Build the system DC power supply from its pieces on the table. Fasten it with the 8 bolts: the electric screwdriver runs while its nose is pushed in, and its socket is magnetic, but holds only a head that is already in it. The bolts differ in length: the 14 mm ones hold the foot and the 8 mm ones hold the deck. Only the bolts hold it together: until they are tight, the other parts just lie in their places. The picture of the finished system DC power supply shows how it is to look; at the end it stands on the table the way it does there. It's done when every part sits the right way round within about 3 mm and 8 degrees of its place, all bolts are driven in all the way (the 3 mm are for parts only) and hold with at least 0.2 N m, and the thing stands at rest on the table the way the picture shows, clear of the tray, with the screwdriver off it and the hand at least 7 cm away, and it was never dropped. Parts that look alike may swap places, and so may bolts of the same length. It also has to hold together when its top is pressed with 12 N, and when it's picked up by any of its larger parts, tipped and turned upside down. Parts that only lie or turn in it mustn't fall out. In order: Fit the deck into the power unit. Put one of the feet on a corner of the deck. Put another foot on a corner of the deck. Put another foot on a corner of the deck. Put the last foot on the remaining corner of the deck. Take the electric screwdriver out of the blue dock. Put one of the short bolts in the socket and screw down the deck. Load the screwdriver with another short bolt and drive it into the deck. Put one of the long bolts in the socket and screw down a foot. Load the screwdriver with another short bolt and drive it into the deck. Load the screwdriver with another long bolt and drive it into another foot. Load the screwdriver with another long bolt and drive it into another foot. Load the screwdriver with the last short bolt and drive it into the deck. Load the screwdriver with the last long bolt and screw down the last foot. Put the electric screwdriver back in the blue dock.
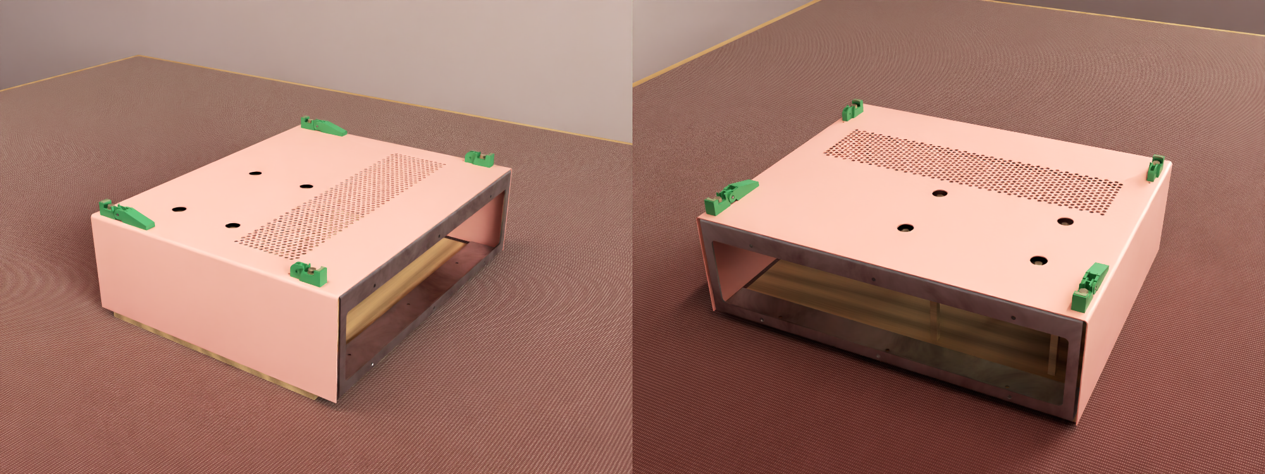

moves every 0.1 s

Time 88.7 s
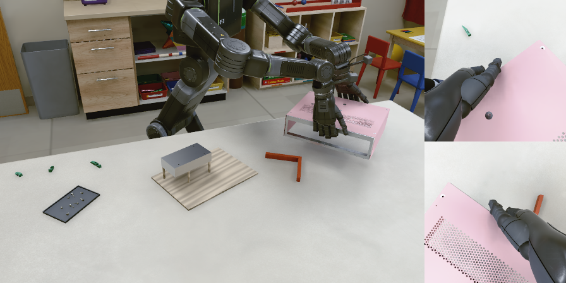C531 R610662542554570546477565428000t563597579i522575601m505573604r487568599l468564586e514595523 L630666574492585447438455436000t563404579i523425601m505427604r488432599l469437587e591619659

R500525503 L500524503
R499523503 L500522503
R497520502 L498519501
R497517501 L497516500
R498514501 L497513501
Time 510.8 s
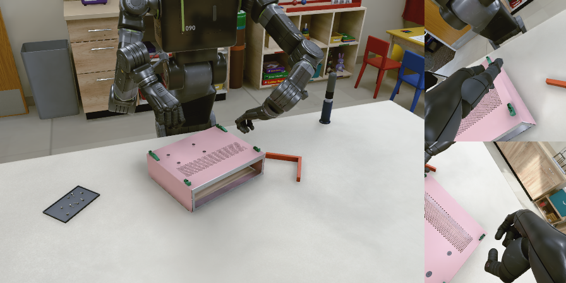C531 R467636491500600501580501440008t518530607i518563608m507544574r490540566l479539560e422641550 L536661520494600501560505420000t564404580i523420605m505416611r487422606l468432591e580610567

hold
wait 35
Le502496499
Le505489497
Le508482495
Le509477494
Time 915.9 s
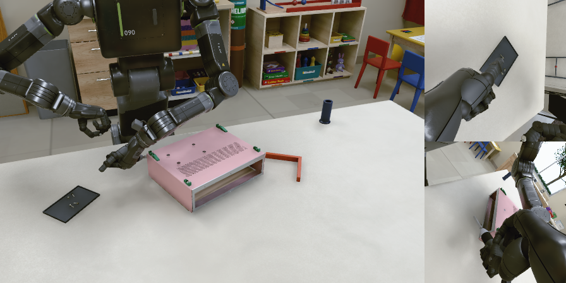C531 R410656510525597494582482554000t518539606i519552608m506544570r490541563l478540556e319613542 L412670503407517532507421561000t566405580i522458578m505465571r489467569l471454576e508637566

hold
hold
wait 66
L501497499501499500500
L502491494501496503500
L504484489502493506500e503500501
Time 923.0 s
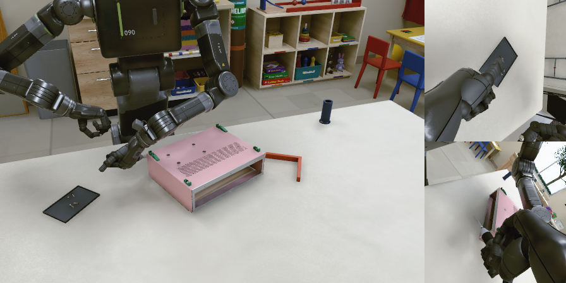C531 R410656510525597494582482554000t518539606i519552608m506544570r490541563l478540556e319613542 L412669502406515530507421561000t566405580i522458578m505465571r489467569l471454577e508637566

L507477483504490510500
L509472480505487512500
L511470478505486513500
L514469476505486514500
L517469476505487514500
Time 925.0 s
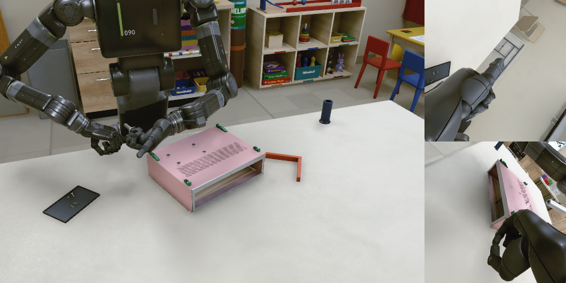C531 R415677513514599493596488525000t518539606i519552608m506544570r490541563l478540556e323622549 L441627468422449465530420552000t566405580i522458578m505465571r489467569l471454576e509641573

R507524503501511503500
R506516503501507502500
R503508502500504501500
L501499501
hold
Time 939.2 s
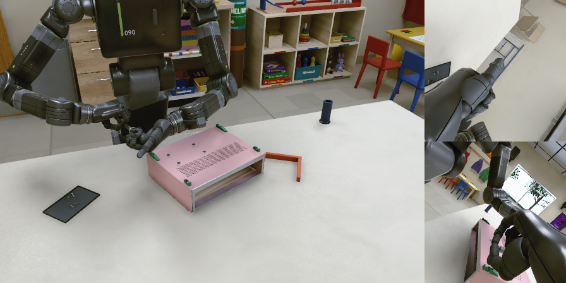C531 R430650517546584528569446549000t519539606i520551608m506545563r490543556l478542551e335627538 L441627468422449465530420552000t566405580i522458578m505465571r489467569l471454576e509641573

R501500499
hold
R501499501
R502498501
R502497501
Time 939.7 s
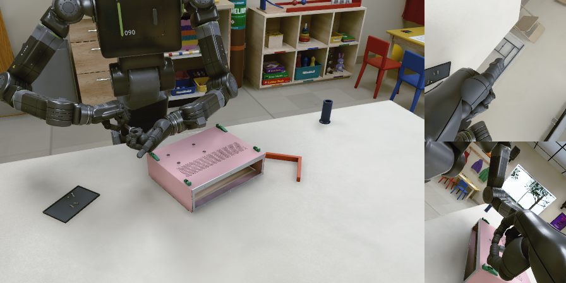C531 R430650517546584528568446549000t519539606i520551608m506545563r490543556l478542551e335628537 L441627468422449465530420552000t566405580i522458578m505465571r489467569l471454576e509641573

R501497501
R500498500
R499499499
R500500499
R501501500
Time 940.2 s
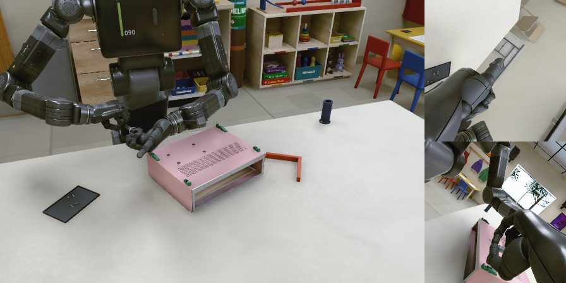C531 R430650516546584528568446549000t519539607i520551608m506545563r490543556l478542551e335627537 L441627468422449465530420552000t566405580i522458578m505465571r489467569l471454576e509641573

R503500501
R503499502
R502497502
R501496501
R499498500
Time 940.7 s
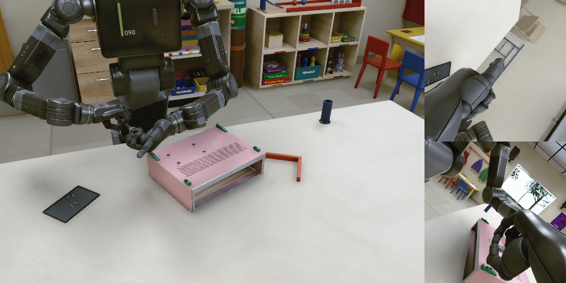C531 R430650516546584528569446548000t519539607i520551608m506545563r490543556l478542551e336628537 L441627468421449465530420552000t566405580i522458578m505465571r489467569l471454576e509641573

R498499499t500506497
R500502500
R502502500 Li500500496
R504501501
R504498502i500495497
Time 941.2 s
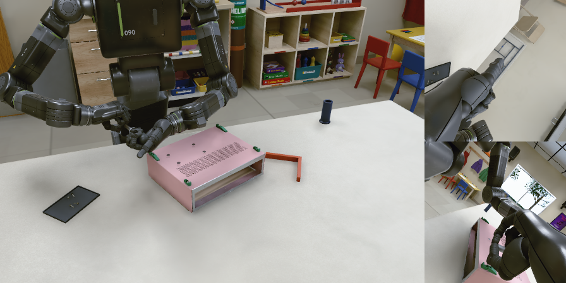C531 R430650516546584528568446549000t519539607i520551608m506545563r490543556l478542551e336628537 L441627468422449465529420552000t566405580i521458577m505465571r489467569l471454576e509641573

R503496502
R500496501 Lm500498495
R498497499
R498499499 L500499501501499501500
R500500500
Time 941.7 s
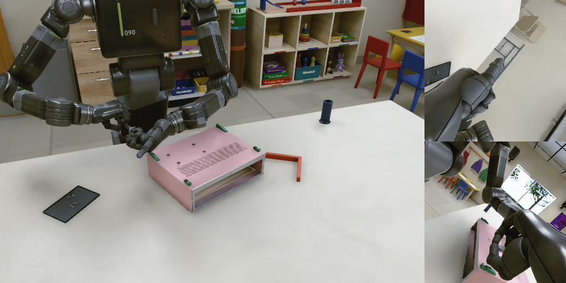C531 R430650515547584528568446549000t519539607i520551608m506545563r490543556l478542551e336628537 L441627467422448465530420552000t566405580i521458577m505465570r489467569l471454576e509641573

R502500501
hold
hold
hold
hold
Re516519512
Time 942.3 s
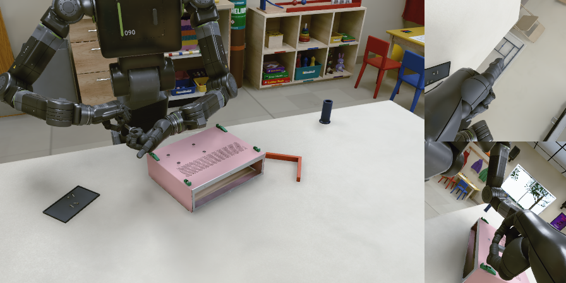C531 R430650515547584528568446549000t519539607i520551608m506545563r490543556l478542551e336628537 L441627467422448465530420552000t566405580i521458577m505465570r489467569l471454576e509641573

R501499501
R501500502
R500499503
R499500503t499505497
R499500504
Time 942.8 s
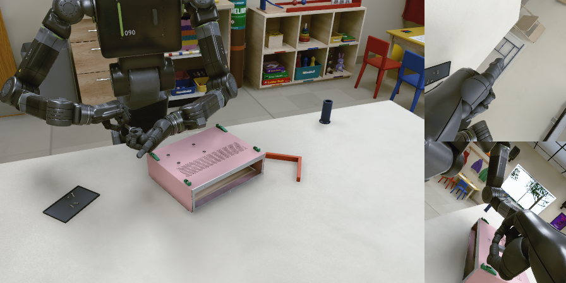C531 R430650516547584528569446548000t519539607i520551608m506545563r490543556l478542551e339632540 L441627468422448465530420552000t566405580i521458577m505465570r489468568l471454576e509641573

hold
hold
hold
hold
hold
hold
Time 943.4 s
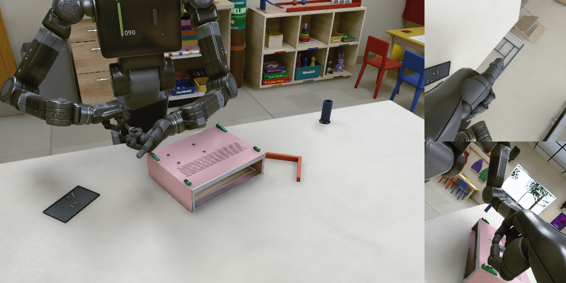C531 R430650516546584528569446548000t517539606i520551609m506545563r490543556l478542551e339632541 L441627468422448465530420552000t566405580i521458577m505465570r489468568l471454576e509641573

Rt502505497
hold
hold
Rt501505497i501496497
Rt500502499i500498499
Rt499500500i500501500
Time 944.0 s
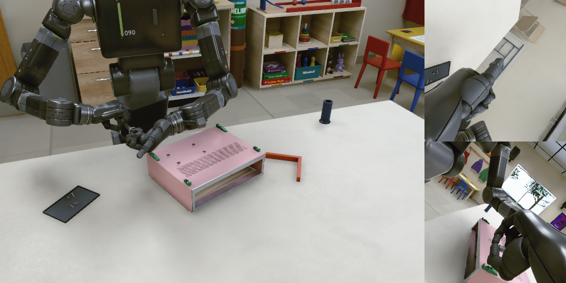C531 R430650516546584528568446549000t518539606i520551608m506545563r490543556l478542551e339632541 L441627468422448465530420552000t566405580i521458577m505465570r489468568l471454576e509641573

Rt500498500
Rt500497500i500502500
Rt500497500i500503500
Rt500496500i500504500
Ri499506500m500499505r500498503l501498503
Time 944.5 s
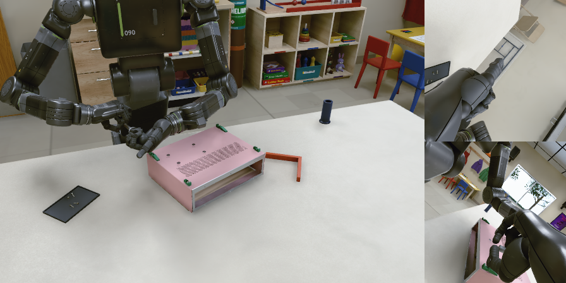C531 R430650516546584528568446549000t518535606i520555608m506545563r490543556l478542551e339632541 L441627468422448465530420552000t566405580i521458577m505465570r489468568l471454576e509641573

Rt500499500m500499506r500499503l500499503
R501499501m500500506r500498506l501498505
Rm500500506l500499503
Rm500500506l500500502
Rr500500502l500500502
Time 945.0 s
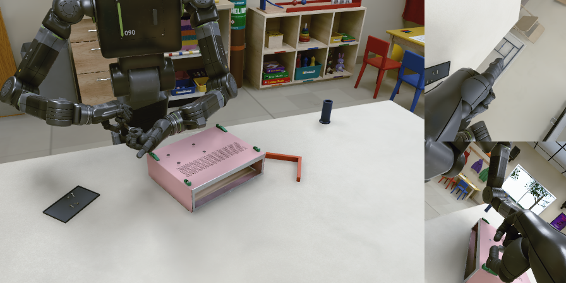C531 R430650516546584528568446549001t518535606i519559608m506544573r490541562l478540556e339632541 L441627468422448465530420552000t566405580i521458577m505465570r489468568l471454576e509641573

Rr500500502
Rt499500500r500500502
Rr500500502l500500501
Rl500500501
hold
Rl501499501
Rr500499501
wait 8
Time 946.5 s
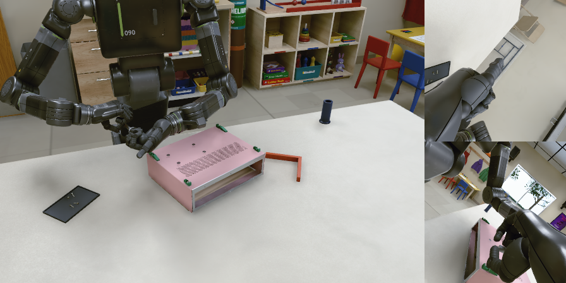C531 R430650516546584528568446549001t517535606i519559608m506544574r490540566l479539559e339632541 L441627468422448465530420552000t566405580i521458577m505465570r489468568l471454576e509641573

hold
hold
hold
hold
hold
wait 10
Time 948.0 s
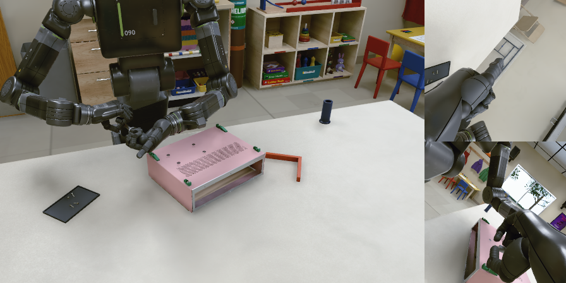C531 R430650516546584528568446549001t517535606i519559608m506544574r490540566l479539559e339632541 L441627468422448465530420552000t566405580i521458577m505465570r489468568l471454576e509641573

hold
hold
hold
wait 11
L501498500
L503497496
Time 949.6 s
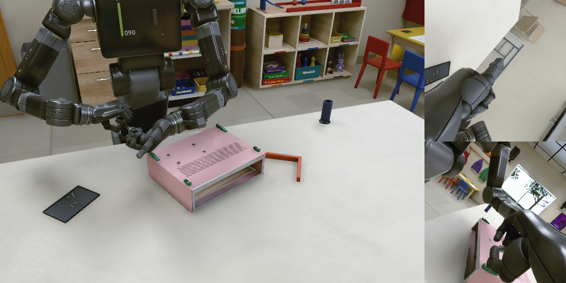C531 R430650516546584528568446549001t517535606i519559608m506544574r490540566l479539559e339632541 L441627467422448465530420552000t566405580i521458577m505465570r489468568l471454576e509641573

L505494492499501499500
L505491497496503498500
L504488506492505496500
L503486515488507495500
L503484519485508494500
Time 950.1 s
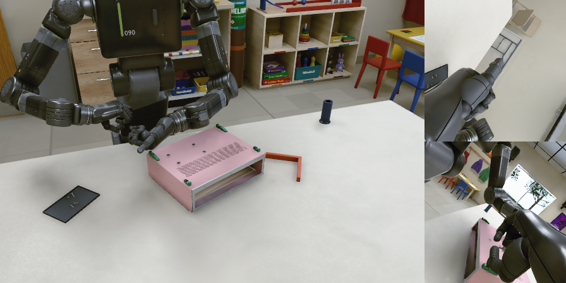C531 R430650516546584528569446548001t517535606i519559608m506544574r490540566l479539559e339632541 L443623468418449476530425559000t566405580i521458577m505465570r489468568l471454576e510640571

L504485520484509494500
L505485520483508494500
L506486520483508495500
R500499502 L508487520482508495500
R495497506 L509489520482507496500
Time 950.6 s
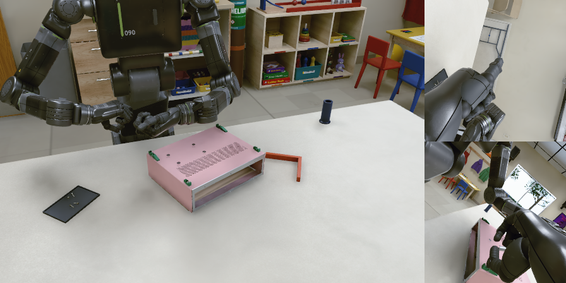C531 R430650516546584528568446549001t517535606i519559608m506544574r490540566l479539559e339632541 L445617479411454503532442575000t566405580i521458577m505465570r489468568l471454576e512640573

R492495509 L510490521482506496500
R498497501500505503500 L510491522482506496500
R508502488500510505500t500499500 L511492523481506496500
R519509476500514507500 L511494523481506497500
R527515471500516508500 L513494522481505497500
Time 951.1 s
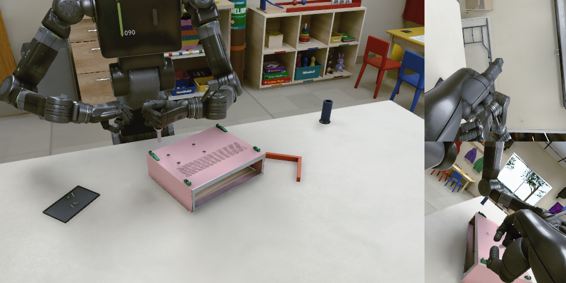C531 R431651513544587523577450540002t517535606i519559608m506544574r490540566l479539559e338632541 L450613491410465526537467587000t566405580i521458577m505465570r489468568l471454576e514641576

R530517469500517508500 L514496522481505497500
R531517470500518508500 L515498522481505497500
R531517469500518508500 L514499523481504498500
R531517469500518508500i499501499 L514499523480504498500
R530518469500517507500 L514502523481504498500
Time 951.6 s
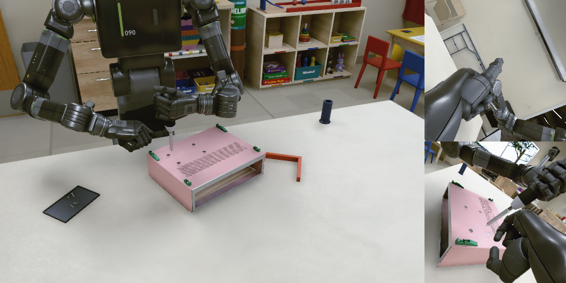C531 R446661497537592512592462513002t517534606i518559608m506544574r490540566l479539559e351636535 L457614503411481541543495590000t566405580i521458577m505465570r489468568l471454576e516642581

R531519468499517507500 L514506521482503498500
R530518469499517508500 L509513515487502499500
R528516471500516508500t500499500 L504518508
R522513477500513506500 L501513504498501500500
R515509484499510504500 L500505502499501499500
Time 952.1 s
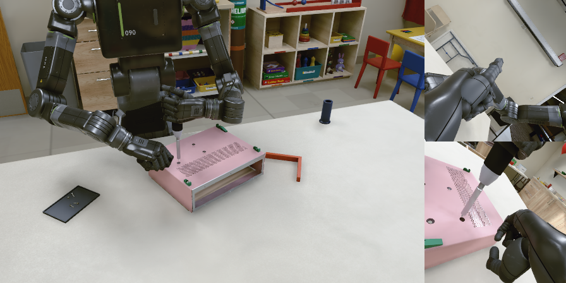C531 R460670482527596504596474488003t517534606i518560607m507544574r490540566l479539559e366638529 L461620509412490547546511588000t566405580i521458577m505465570r489468568l471454576e516643584

R507505492499506502500 L499499501
R502501498 L499498501499500499500
hold
hold
hold
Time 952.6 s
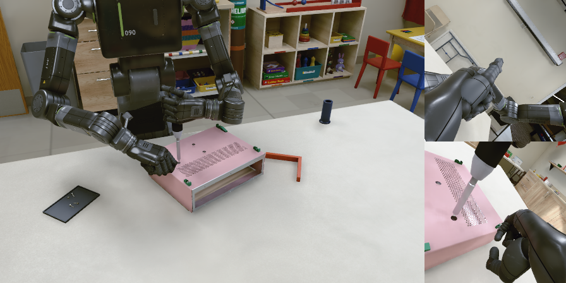C531 R462671480525597502595476483004t517533606i518560607m507544574r490540566l479539559e368638529 L461621509412491547546511588000t566405580i521458577m505465570r489468568l471454576e516643584

hold
L499499501499500499500
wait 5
L500498501
hold
hold
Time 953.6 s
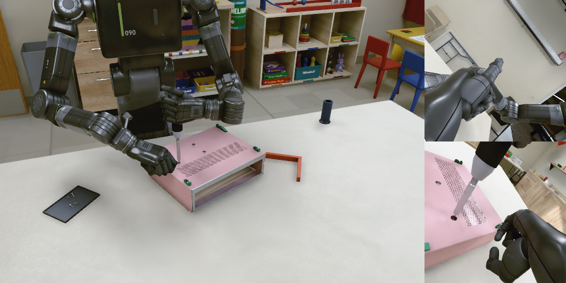C531 R462671480525597502595475483004t517533606i518560607m507544574r490540566l479539559e368638529 L461621509412491547546512588000t566405580i521458577m505465570r489468568l471454576e516643584

hold
hold
hold
hold
hold
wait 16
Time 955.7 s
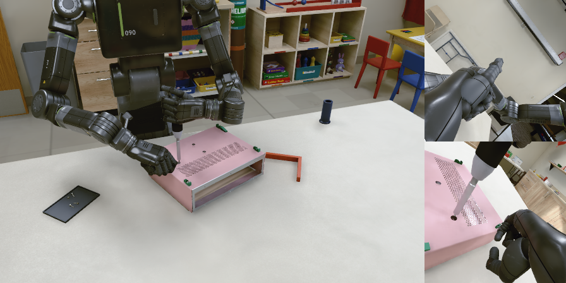C531 R462671480525597502595475483004t517533606i518560607m507544574r490540566l479539559e368638529 L461621509412491547546512588000t566405580i521458577m505465570r489468568l471454576e516643584

hold
hold
hold
hold
hold
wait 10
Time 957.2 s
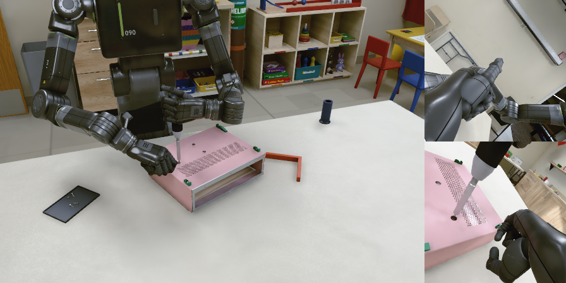C531 R462671480525597502595475483004t517533606i518560607m507544574r490540566l479539559e368638529 L461621509412491547546512588000t566405580i521458577m505465570r489468568l471454576e516643584

hold
hold
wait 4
L499500501
L499502501
L499503501
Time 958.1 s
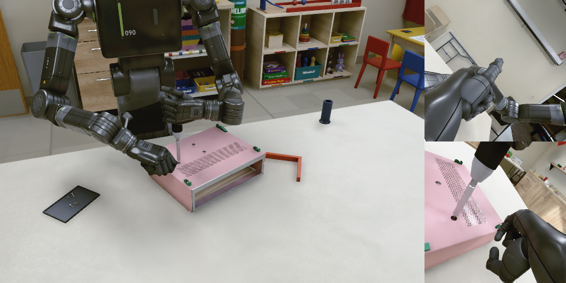C531 R462671480525597502595476483004t517533606i518560607m507544574r490540566l479539559e368638529 L461621509412491547546512588000t566405580i521458577m505465570r489468568l471454576e515643584

L499504501
L499503501
L499502501
L500501502
hold
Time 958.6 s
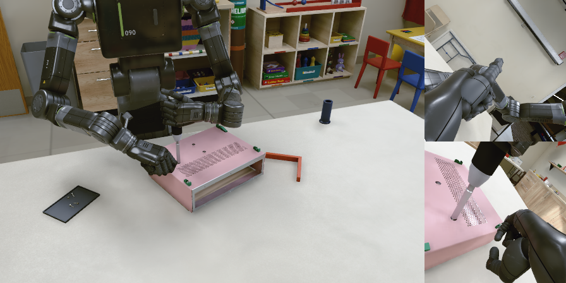C531 R462671480525597502595475483004t517533606i518560607m507544574r490540566l479539559e368638529 L460623509412491547546512588000t566405580i521458577m505465570r489468568l471454576e515644584

L500500501
hold
L500500501
hold
L500500501
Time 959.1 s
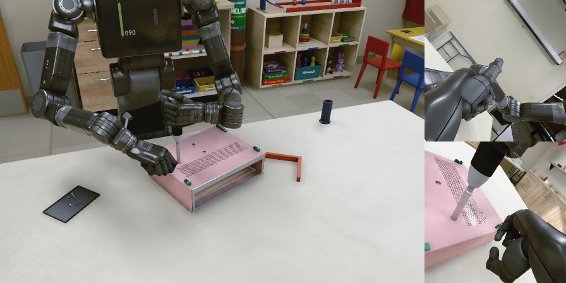C531 R462671480525597502595475483004t517533606i518560607m507544574r490540566l479539559e368638529 L460624509412491547546512588000t566405580i521458577m505466570r489468568l471454576e515644584

L499500501
L499500501
hold
L500500501
hold
L500498501
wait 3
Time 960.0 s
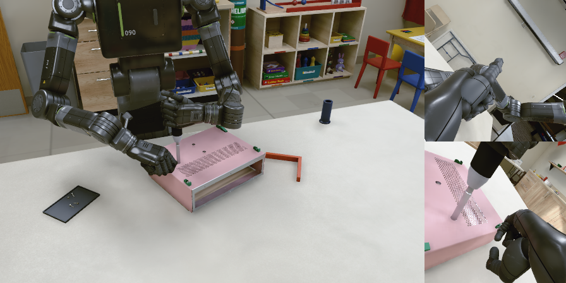C531 R462671480525597502595475483004t517533606i518560607m507544574r490540566l479539559e368638529 L460624509412491547546512588000t566405580i521458577m505466570r489468568l471454576e515644584

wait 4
L500499502
L500500502
hold
L499500502
L498500501
L498500500
L499500499
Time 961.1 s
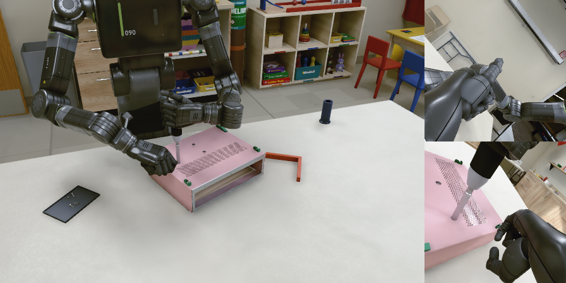C531 R462671480525597502595475483004t517533606i518560607m507544574r490540566l479539559e368638529 L460624509412492547546512588000t566405580i521458577m505466570r489468568l471454576e515644584

L501499499
L502499501
L502499502
L500499503
L498499503
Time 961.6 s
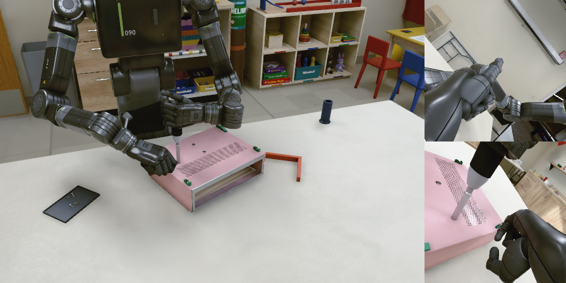C531 R462671480525597502595475483004t517533606i518560607m507544574r490540566l479539559e368638529 L460624509412492547546512588000t566405580i521458577m505466570r489468568l471454576e515644584

L497499501
L497499499
L500499498m500498495
L502499499
hold
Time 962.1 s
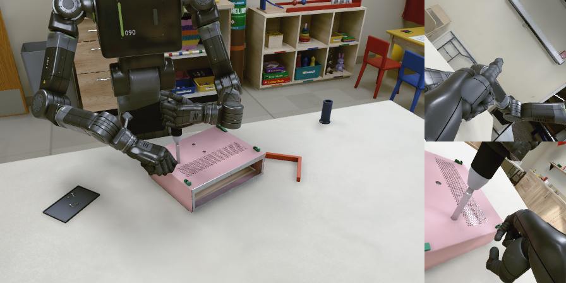C531 R462671480525597502595475483004t517533606i518560607m507544574r490540566l479539559e368638529 L460624508412492547546511588000t566405580i521458577m505466570r489468568l471454576e515644584

L500499502
L500499503
hold
hold
hold
Le488504499
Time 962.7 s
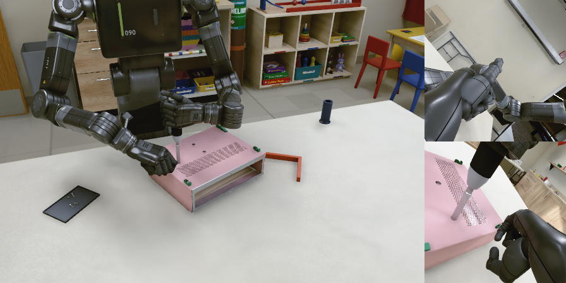C531 R462671480525597502595475483004t517533606i518560607m507544574r490540566l479539559e368638529 L460624509412492547546512588000t566405580i521458577m505466570r489468568l471454576e515644584

hold
L499500501
L499501501
L499502501
L500502501
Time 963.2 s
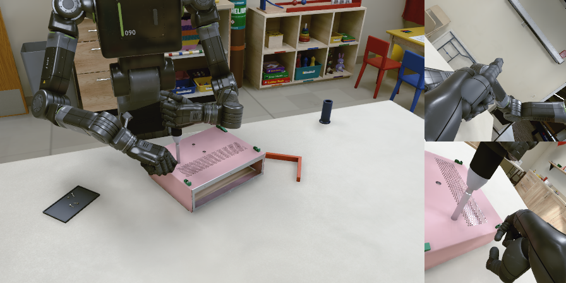C531 R462671480525597502595475483004t517533606i518560607m507544574r490540566l479539559e368638529 L460625509412492547546512588000t566405580i521458577m505466570r489468568l471454576e512645584

L500502501
L499502501
L499502501
L500502501
L500502501
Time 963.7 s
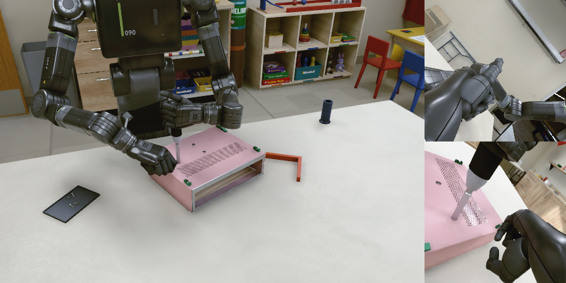C531 R462671480525597502595475483004t517533606i518560607m507544574r490540566l479539559e368638529 L460625509412493547546512588000t566405580i521458577m505466570r489468568l471454576e511645584

L500503501
hold
L500502500
L500502500
hold
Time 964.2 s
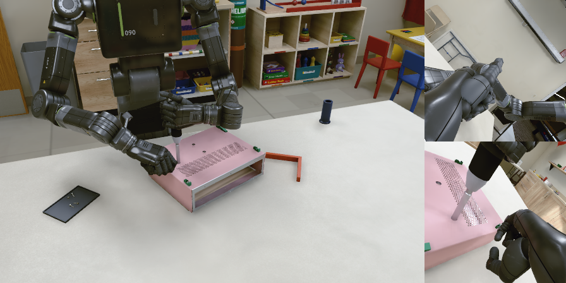C531 R462671480525597502595475483004t517533606i518560607m507544574r490540566l479539559e368638529 L460626509412493547546512588000t566405580i521458577m505466570r489468568l471454576e511645584

hold
hold
hold
hold
hold
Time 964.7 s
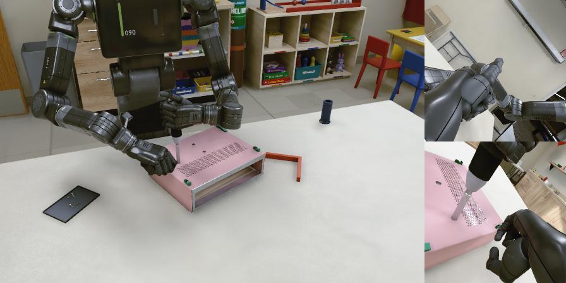C531 R462671480525597502595475483004t517533606i518560607m507544574r490540566l479539559e368638529 L460626509412493547546512588000t566405580i521458577m505466570r489468568l471454576e511645584

L500502501e493502501
L500503501
hold
hold
hold
